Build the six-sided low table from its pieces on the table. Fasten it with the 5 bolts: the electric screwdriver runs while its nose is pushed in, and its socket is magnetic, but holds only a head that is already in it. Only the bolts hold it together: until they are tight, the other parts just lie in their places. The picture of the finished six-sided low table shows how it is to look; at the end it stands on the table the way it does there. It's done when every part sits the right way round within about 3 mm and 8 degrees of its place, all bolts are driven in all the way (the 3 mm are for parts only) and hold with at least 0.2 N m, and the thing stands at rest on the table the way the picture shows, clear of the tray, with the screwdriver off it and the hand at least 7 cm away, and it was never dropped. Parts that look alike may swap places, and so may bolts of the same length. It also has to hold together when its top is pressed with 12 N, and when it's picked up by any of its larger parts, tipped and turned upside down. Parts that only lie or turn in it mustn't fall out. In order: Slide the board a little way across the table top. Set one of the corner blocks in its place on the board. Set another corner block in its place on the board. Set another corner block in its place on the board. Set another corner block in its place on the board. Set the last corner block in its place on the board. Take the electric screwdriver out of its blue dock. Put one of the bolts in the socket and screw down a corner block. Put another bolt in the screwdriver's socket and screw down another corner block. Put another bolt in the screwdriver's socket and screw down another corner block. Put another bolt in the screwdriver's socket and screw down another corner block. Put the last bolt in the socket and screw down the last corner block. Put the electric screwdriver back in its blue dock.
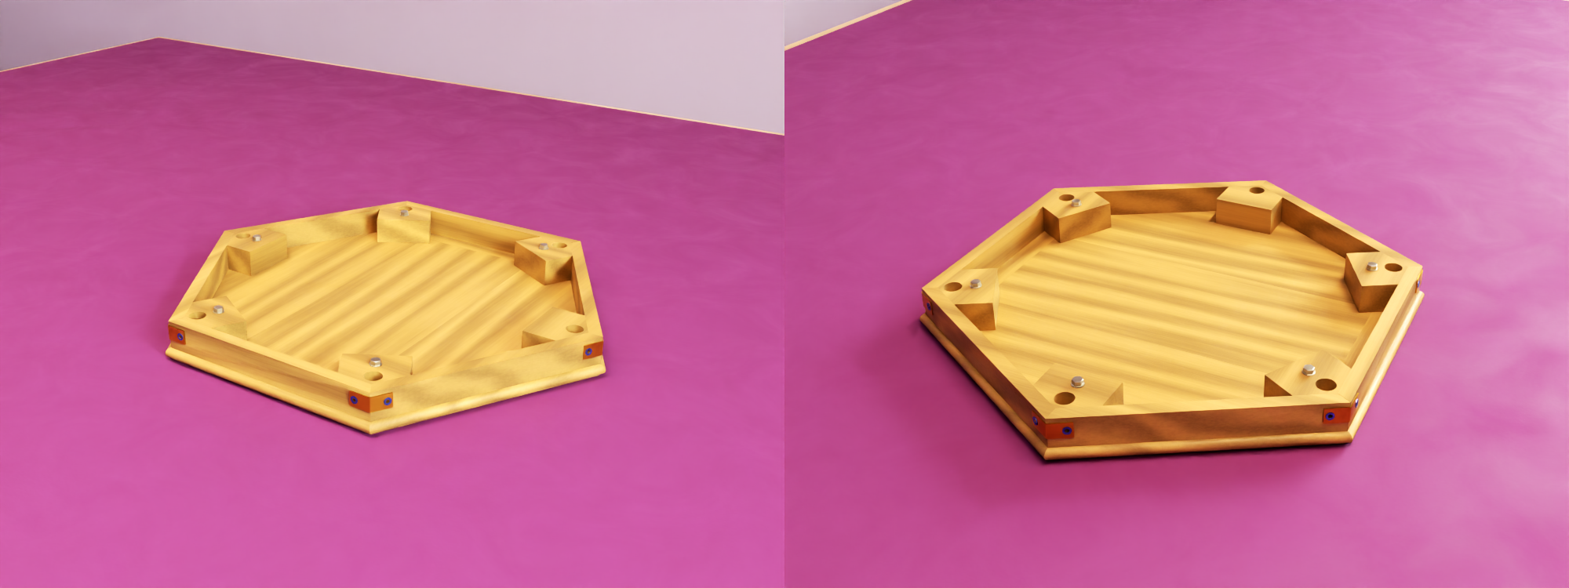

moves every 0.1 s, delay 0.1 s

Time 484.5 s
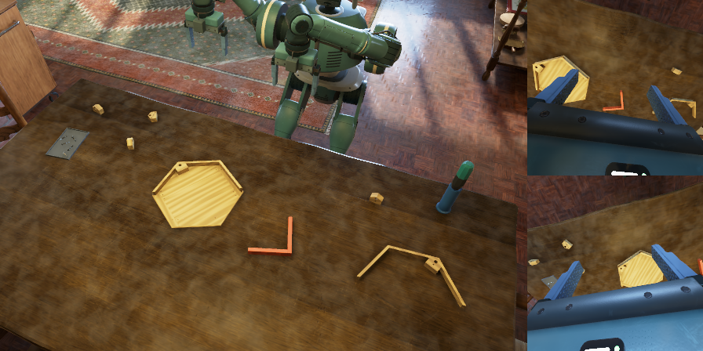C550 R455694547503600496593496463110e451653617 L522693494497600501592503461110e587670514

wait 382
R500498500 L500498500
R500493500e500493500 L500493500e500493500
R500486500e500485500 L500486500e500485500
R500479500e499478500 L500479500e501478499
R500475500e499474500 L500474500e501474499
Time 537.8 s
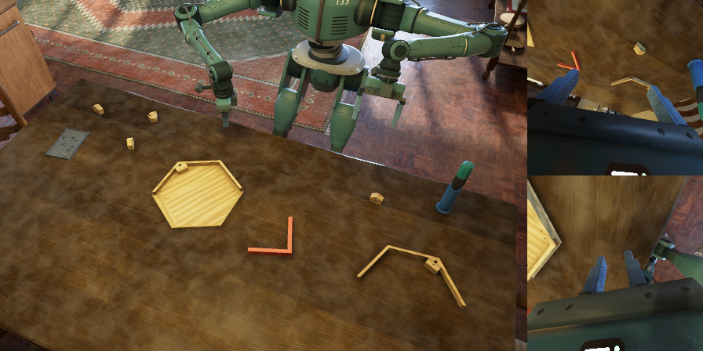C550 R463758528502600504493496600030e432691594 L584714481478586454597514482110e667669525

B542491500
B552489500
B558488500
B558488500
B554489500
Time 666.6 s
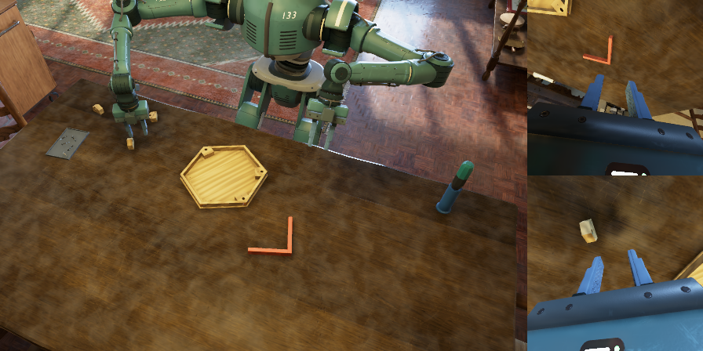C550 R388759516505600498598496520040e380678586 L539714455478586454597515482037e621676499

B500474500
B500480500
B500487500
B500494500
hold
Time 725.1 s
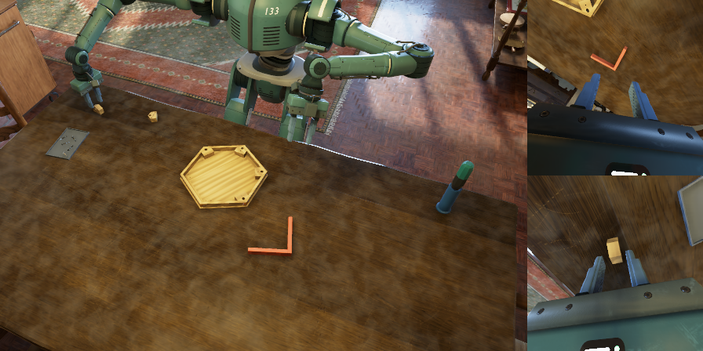C550 R334772567496600498446496416031e371678621 L526714460478586453596527505048e609672504

R500516500
R500512500
R500508500
hold
hold
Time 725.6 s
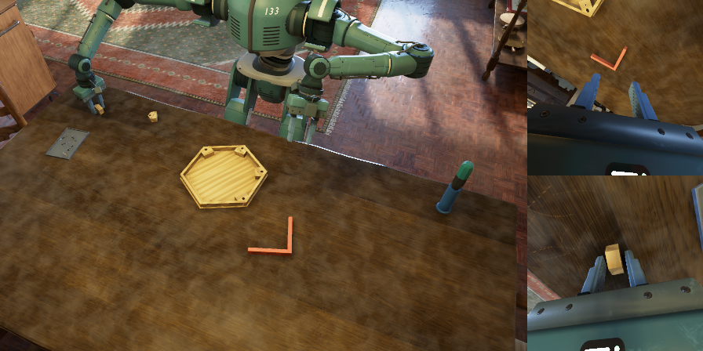C550 R334779567496600498446496416032e370679618 L526714460478586453596527505048e609672504

R500500500500500500468
hold
hold
hold
hold
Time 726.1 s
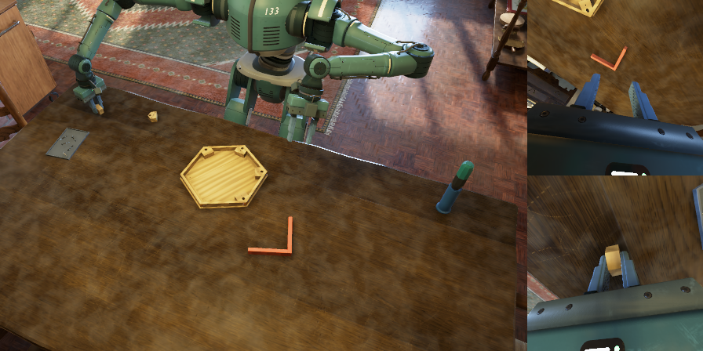C550 R334779566496600498446496416018e370679618 L526714460478586453596527505048e609672504

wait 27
R500498500 L498498500501500501511
R500496500 L495495501502499502500
R500491500 L489489502504498503500
R500486500 L483483503508497505500
R502480498 L477476504511496508500
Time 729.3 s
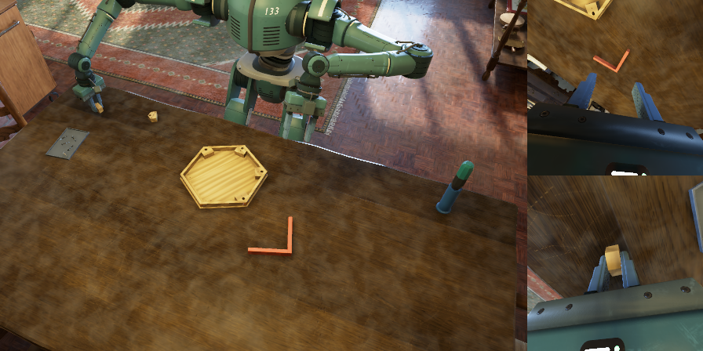C550 R334777567496600498446496416018e370679619 L524712461477586456595529507059e608671503

R506475496499499499500 L471469506514494510500
R513472492498496498500 L467465507516493511500
R519471487497493498500 L464465508518493511500
R526472482495491497500 L463466508519493510500
R532472477494490496500 L462466507520493510500
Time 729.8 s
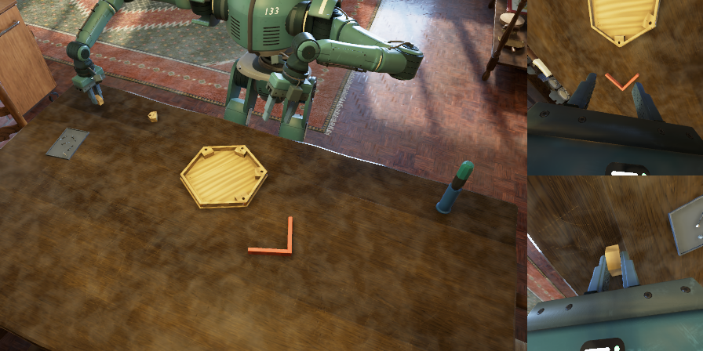C550 R340763562498600494452493412018e372676625 L507695464464591478586542529059e597666494

R536473475493488496500 L461467507520493510500e469486485
R538472473493487496500 L459468507522492509500
R539473473492487496500 L458470507523492508500
R538474472492487496500 L457472508523492507500
R538475472491487496500 L460479508521493506500
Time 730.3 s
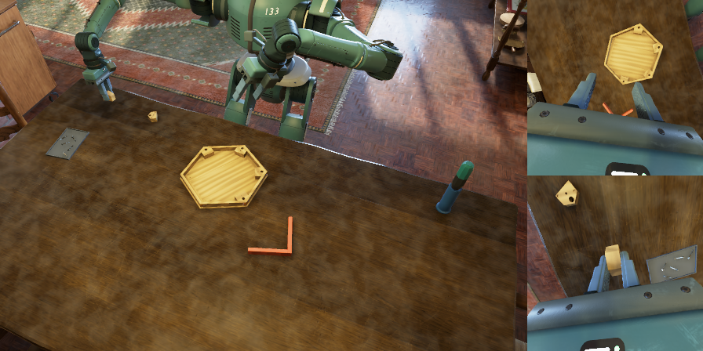C550 R360748549507598481472484405018e374675629 L486680469451587507574538556059e579660485

R539474473491487497500 L464487509518495505500
R539475473491488497500 L470497508514496503500
R539475472491488498500 L475506508509497502500
R539475472491488498500 L481512507
R539475473491488498500 L487514506501500501500
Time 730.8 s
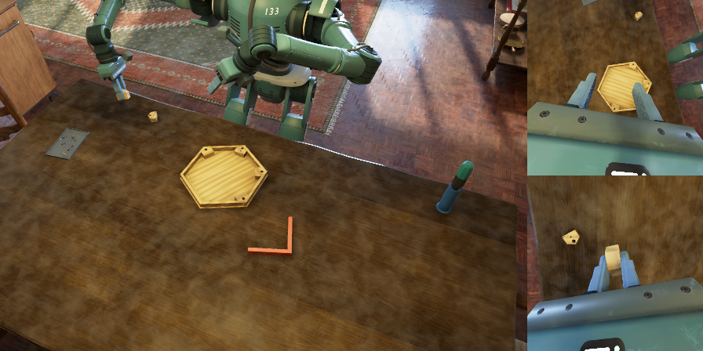C550 R380735535517594469492470405018e373675627 L470677474444579525567525570059e565660481

R539474473490488498500 L491512505
R539476473490488499500 L494509503
R538477473490488499500e495495482 L497505502
R538477473489488500500
R538477473489488500500 L500500500
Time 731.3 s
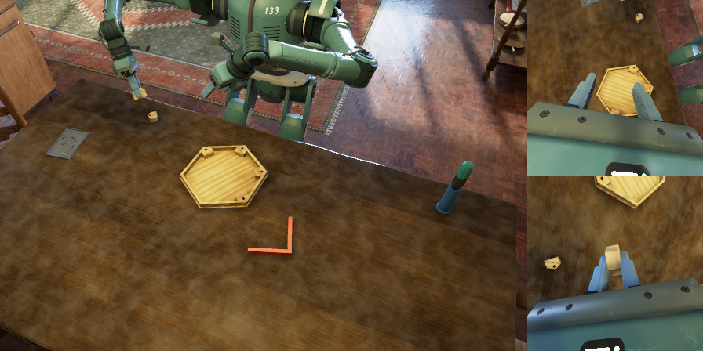C550 R401722522527587458511454412018e370674618 L466681476444579525567525570059e563662480

R539478472489489500500e496496475
R539477472489489500500
R540477472488489501500
R540478472488489501500e499494470
R540478471487490501500 Le498502501
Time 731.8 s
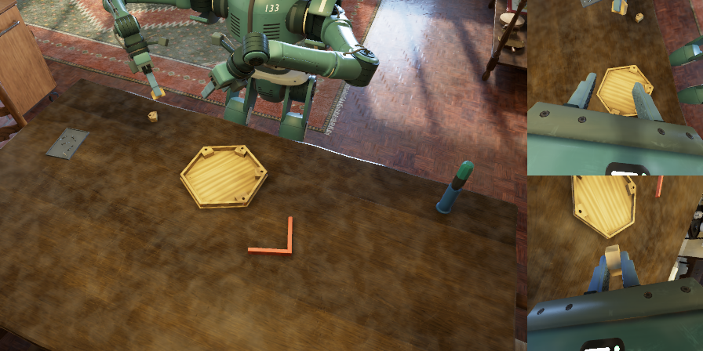C550 R422710508535578448529438427018e368672605 L466682476444579525567526570059e563661480

R540478471487490501500e502491466 L500500500
R541480472488490502500 Le498505501
R540476471487490502500e506487464
R540480473487490502500 Le498504502
R538476472486491503500
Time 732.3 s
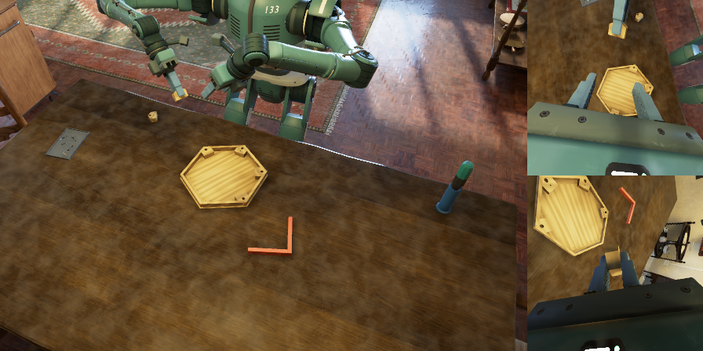C550 R443699493544566439542425449018e369669586 L466682476444579525567526570059e563663480

R539478474487491503500
R535481476488493502500
R529485479490494502500e511493474
R521489485492496502500
R514492491494497501500
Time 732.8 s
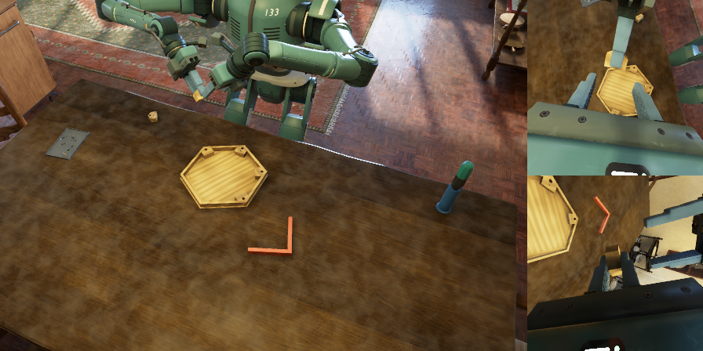C550 R460689481550555433552419472018e375665569 L466682476444579525567526570059e563662481

R508495495497498500500
hold
hold
hold
hold
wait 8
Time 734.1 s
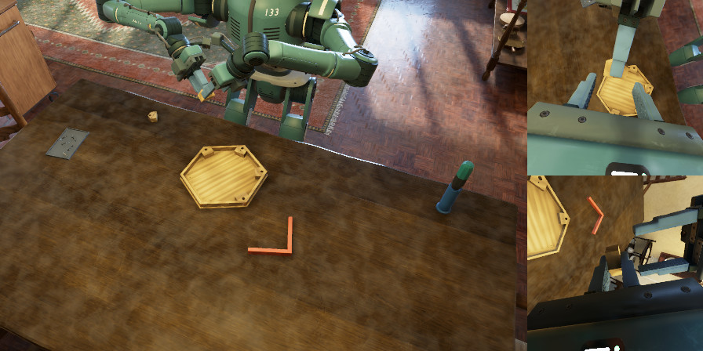C550 R463688479551553432553418476018e377664565 L466682476444579525567526570059e563662481

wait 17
L498502500
L497505501500499500494
L494509502
L493511503
L492512504
L492512504
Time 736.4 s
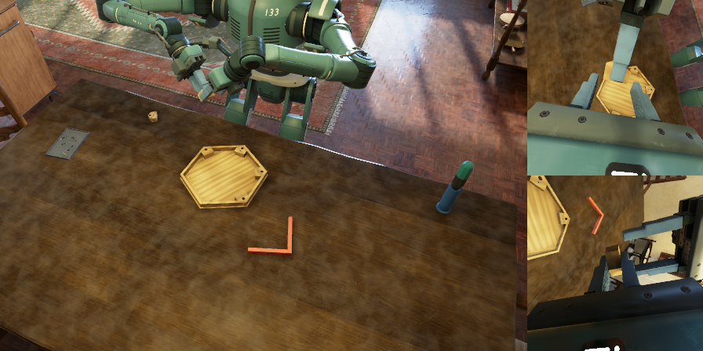C550 R463688479551553432553418476018e377664565 L464685477444579525566526570053e562663480

L494510504
L495507503
hold
hold
hold
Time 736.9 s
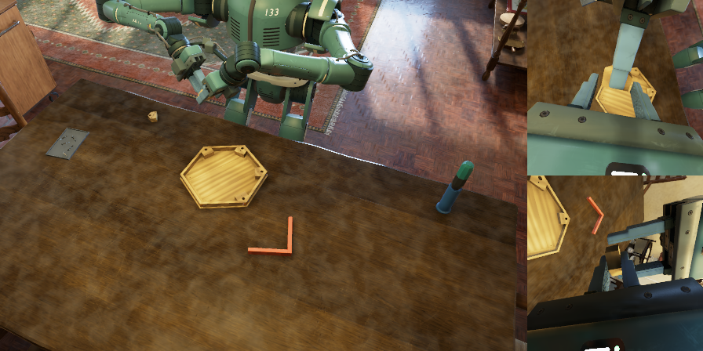C550 R463688479551553432553418476018e377664565 L461689478444579525566526570053e560665480

L500500500500500500460
L500501500500500500460
L500501500500500500460
L500500499500500500460
R500500500
L500500500
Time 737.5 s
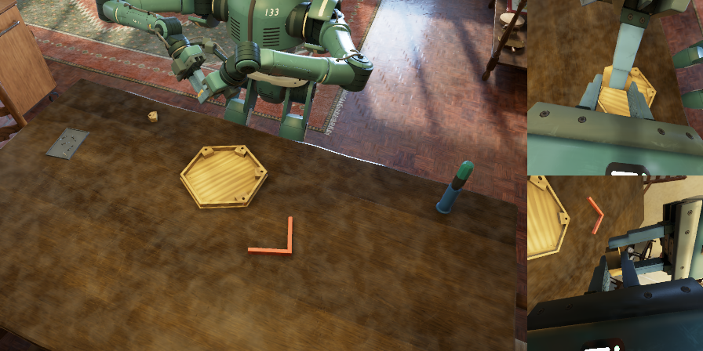C550 R463688479551553432553418476018e377664565 L461689478444579525567526570040e560665480

hold
L500500500
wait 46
R500500500500500500518
hold
hold
hold
hold
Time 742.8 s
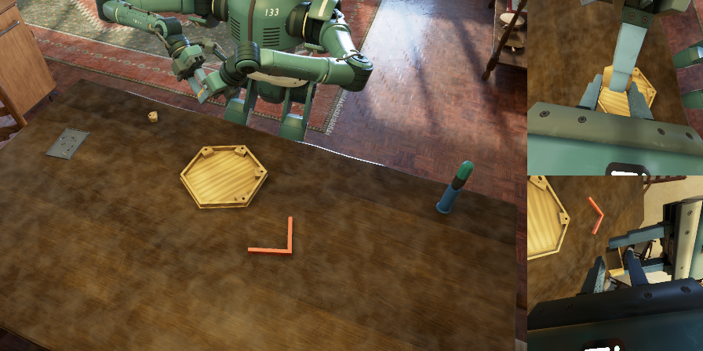C550 R463688479551553432553418476037e377664565 L461689478444579525566526570040e560665480

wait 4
R499499501
R497497504
R495494507
R492491510
R489489514
R486487517
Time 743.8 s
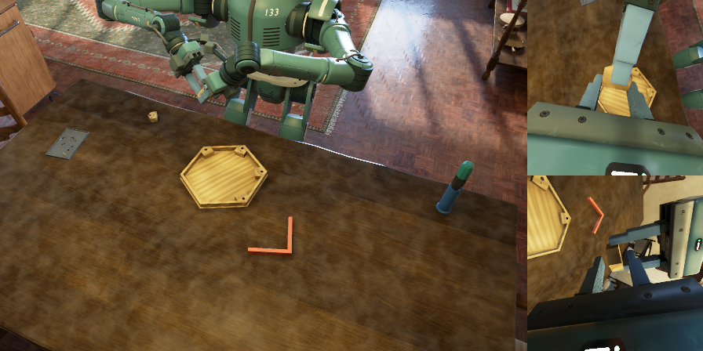C550 R461685481551553432553418476036e376664568 L461689478444579525566526570040e560665480

R483487520501501501500
R479491521502503502500 L499502500
R474497521504505504500e493494526 L498505500501498498500
R469505520507508506500 L496511500501496496500
R464512519509511507500 L493519501501493493500
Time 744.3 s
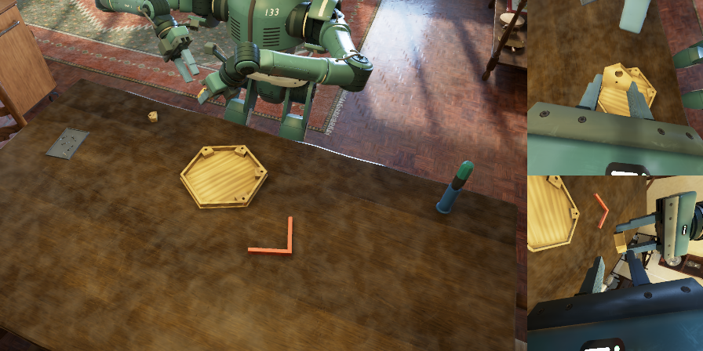C550 R451681491546556431554421472036e371663580 L461690478444579524566525571040e560665480

R461520518509512508500 L490529501502490489500
R459523517510513509500 L486537501502487486500
R459526518510514510500 L484544500501485485500
R460528518509514510500 L484546500501484485500
R461530518508514509500 L485547501500483485500
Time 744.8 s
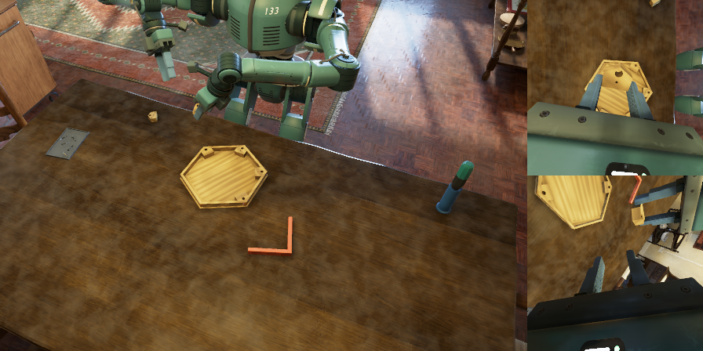C550 R431691501522572434556435448036e369663592 L455706479457589518555510583040e550665479

R461532518508514509500e499505517 L484547501500483485500
R462533518508513509500 L485548500499484486500
R464533517507513509500 L486547500498485488500
R469531515507512508500 L488547501497485489500
R474525513505510507500 L488546501497485489500
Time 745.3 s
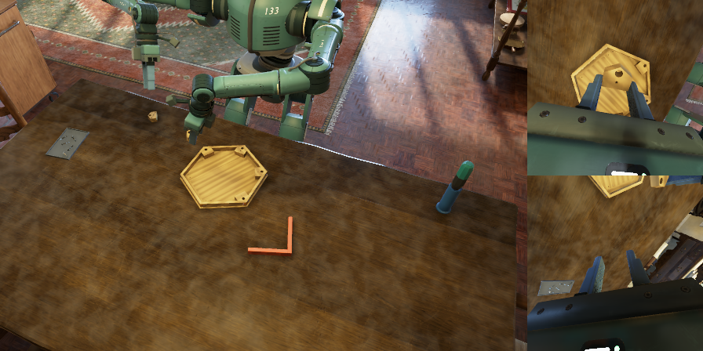C550 R410708510494582443550452427036e368667601 L448730479478597508529499596040e532669481

R480519510504507505500 L489545501497486490500
R487513507502504504500 L489545501497487490500
R493507503501503502500 L490544501497488492500
R497503501501501501500 L492542500497490493500
L494536500497492495500
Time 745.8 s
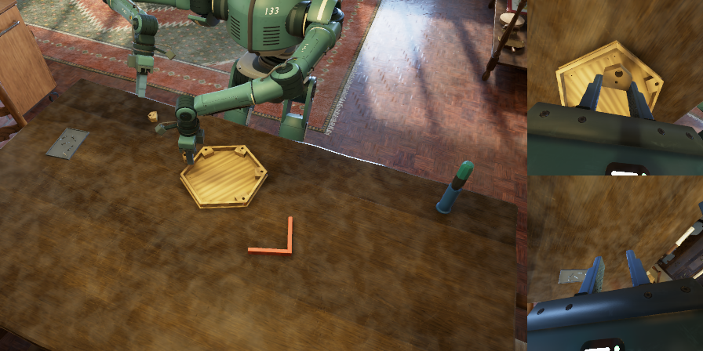C550 R401717514481584449545461420036e368670604 L443751480494600500507500600040e515679488

L496528500498495497500
L498518500
L499511500
L499505499500500500500
hold
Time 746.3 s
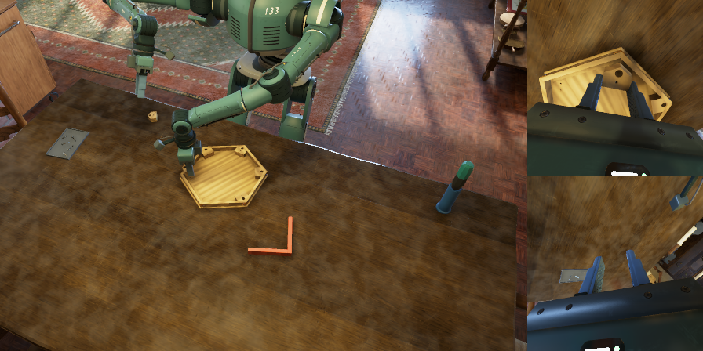C550 R400718514481584450544462419036e368670604 L441767480501600497497503600040e508687493

hold
L500500501
hold
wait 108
L500501500
L500503500
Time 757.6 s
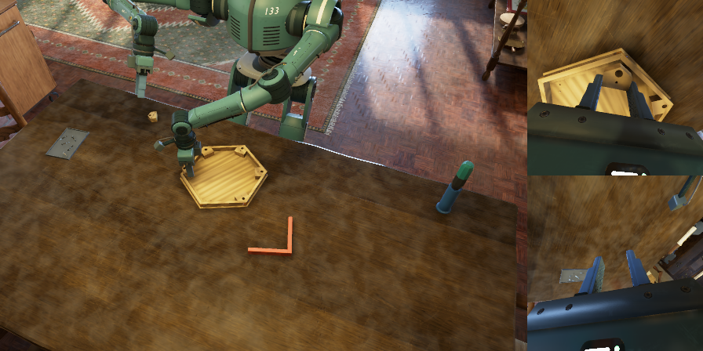C550 R400717514481584450544462419036e368670604 L441767480501600497497503600040e508687493

L501507500499499501500
L501510500
L501511499
L499510499
L499509500
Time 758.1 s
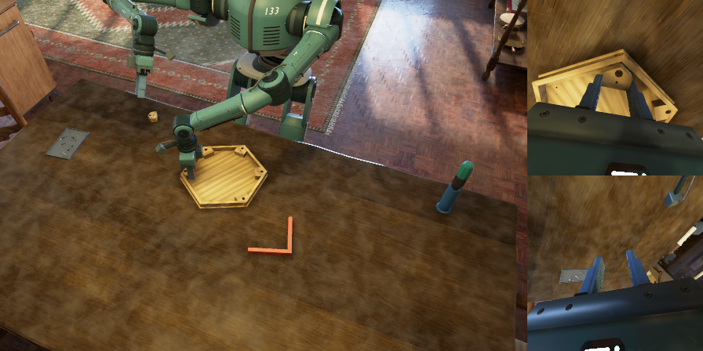C550 R400717514481584450544462419036e368670604 L441771480500600496496504600040e508689494

L499507501
L499504500
L498502500
L499502500
L499503500
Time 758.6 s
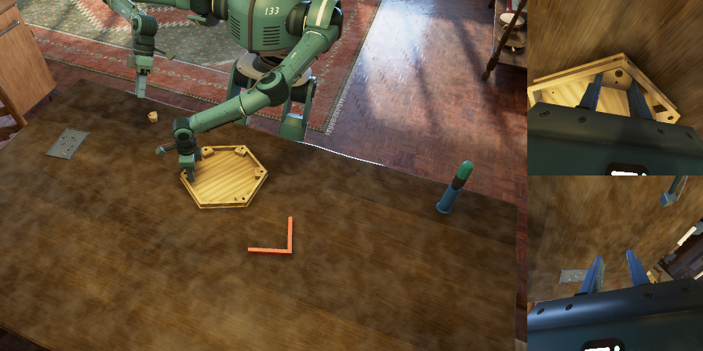C550 R400717514481584450544462419036e368670604 L440774480500600496496504600040e507691495

L500503500
L500503500
L500503500
hold
hold
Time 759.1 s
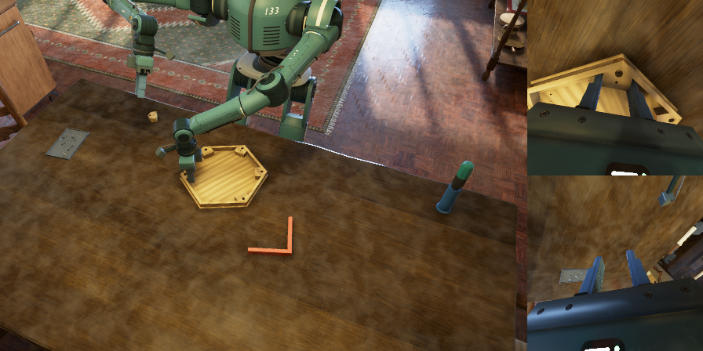C550 R400717514481584450544462419036e368670604 L440775480500600496496504600040e506692496

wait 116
R500500500500500500519 L500501500500500500514
R499502502501499500500 L500501500500500500508
R499504505502497501500
R498508510504492502500
R497512515507488504500
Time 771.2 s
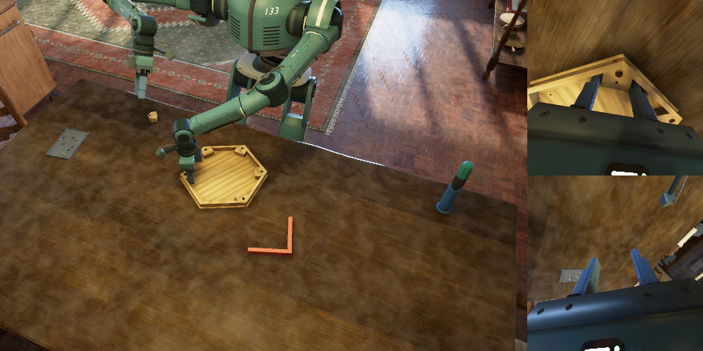C550 R400718515481585450545462419051e368670604 L440776480500600496496504600048e506692496

R495517521510483505500 L500498500
R494521526513478506500 L500494500
R493526531514474505500 L500488499
R492529532514473505500 L500482500
R492532533514472504500 L503476499499500500500
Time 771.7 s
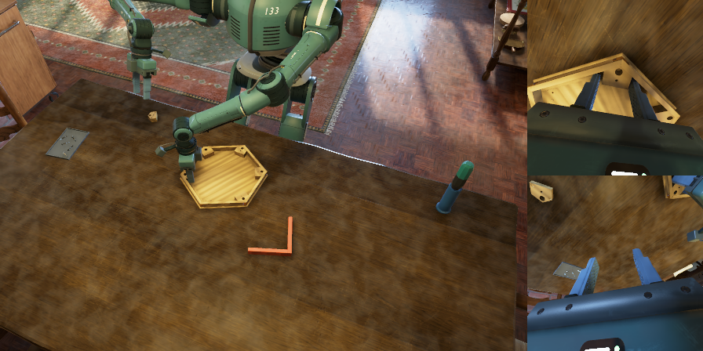C550 R397726526487591460570480431055e369672613 L440774480500600496496504600048e507691495

R493534532514472503500 L508472499
R493536532513472502500 L516470497498500501500
R493537531512473501500 L522470496497499502500e528471481
R493538530511474501500e504503511 L530471494495499502500
R494538529511474500500 L537471492494499502500e540469481
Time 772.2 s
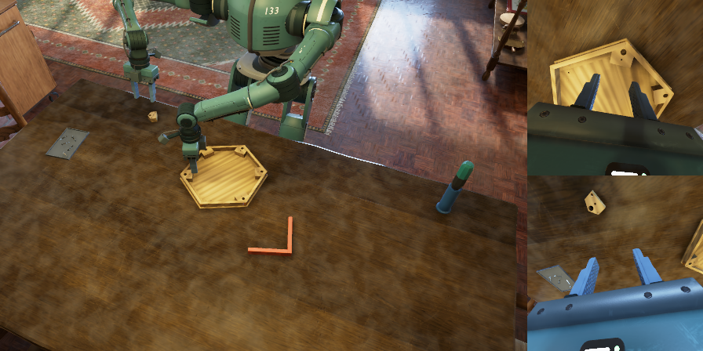C550 R393744544497598479596496471055e372674623 L444761480499600493496507600048e516680488

R495537526509477499500e502508505 L541474492495499502500
R495533521507481499500 L541471491494499503500e545471488
R497530517506487499500 L543475492494499502500
R498521510504491499500 L542473491494499502500
R499515506502495500500 L544476491494499502500
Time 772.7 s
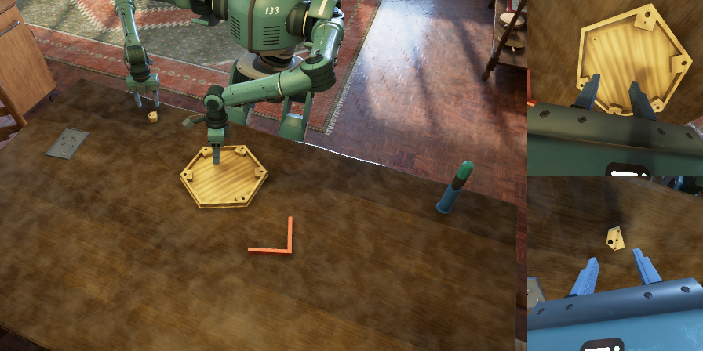C550 R389763559504600496599496512055e372676624 L466744475493598481493518598048e539665480

R499509502 L544476491494499502500
R500504500500500500500 L544476491494498502500
R500502500 L544477491494498503500e550485509
L544478491493499503500
L544479491493499503500
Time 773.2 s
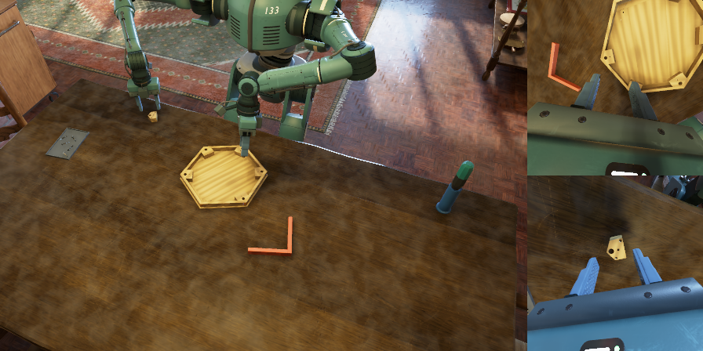C550 R388768560505600498599496516055e372677623 L489732471489595470489529595048e565656482

L545480491494499502500
L546481491494499503500
L544482491493499503500
L543483492493498503500
L538486493494498502500
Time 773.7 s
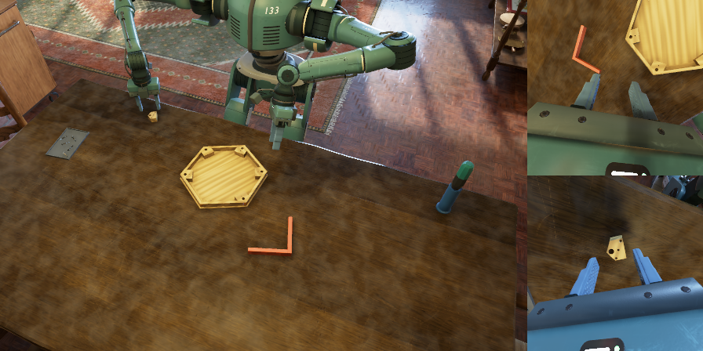C550 R388768560505600498599496516055e372677623 L512722466484589458486540591048e593656493

L532489494496499502500
L523492495497500501500
L515495497498500500500
L507497498
L503498499499499500500
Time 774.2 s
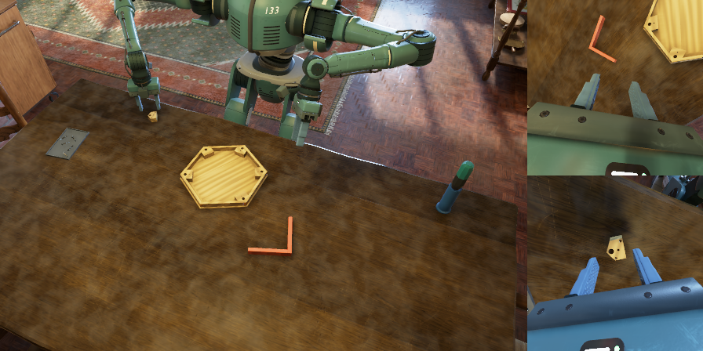C550 R388768560505600498599496516055e372677623 L527716463482586451483546587048e608662505

hold
L500500500
hold
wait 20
R500501500
R500504500
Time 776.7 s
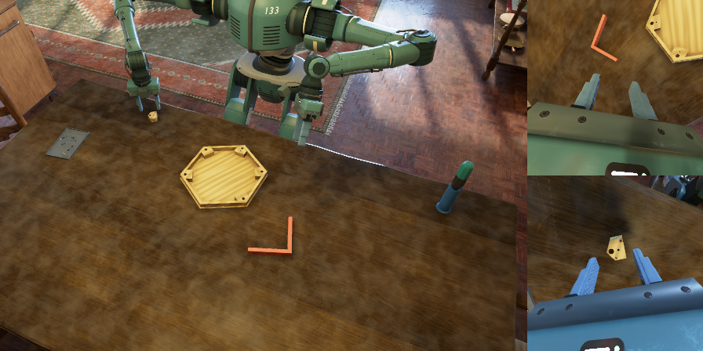C550 R388768560505600498599496516055e372677623 L528716463482585450482547587048e609662505

R500509500500500500491
R500515499
R500518499
R500518500
R501516500
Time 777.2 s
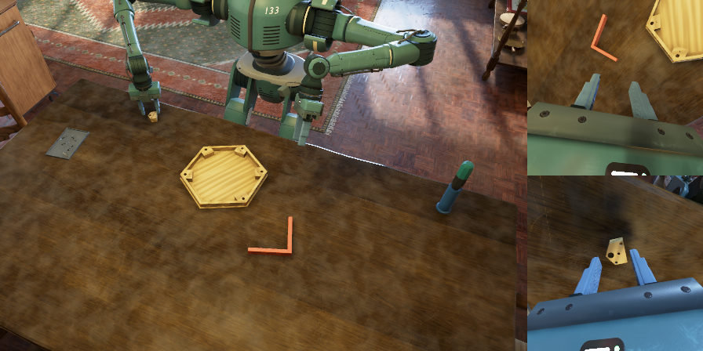C550 R388774560505600498599496516046e371678620 L528716463482585451482547587048e609662505

R500512500
R500507500
R500503501
hold
R500500500
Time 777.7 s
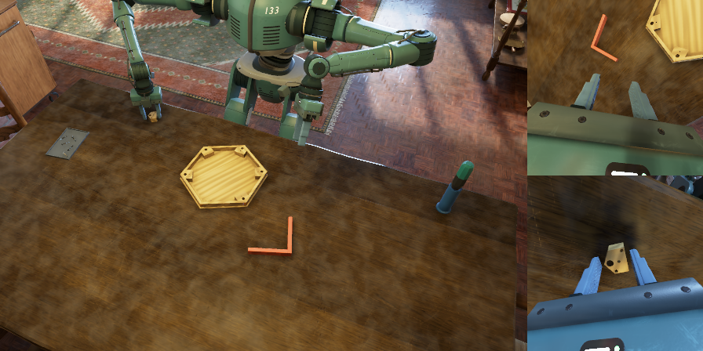C550 R388779560505600498599496516046e370679617 L528716463482585450482547587048e609662505

R500500500500500500460
R500500500500500500460
R500500500500500500460
hold
hold
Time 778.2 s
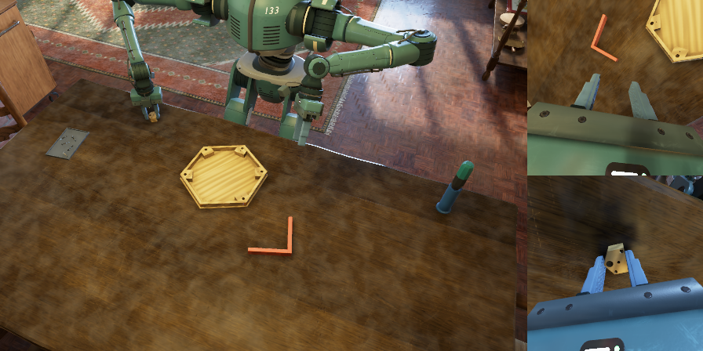C550 R389779560505600498599496516032e370679617 L528716463482585450482547587048e609662505

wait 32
L500500500500500500511
R500498500 L498500501501501501500
R500496500 L494499502503503503500
R500491500 L487498504505505507500
R500486500 L479497507508508511500e500498501
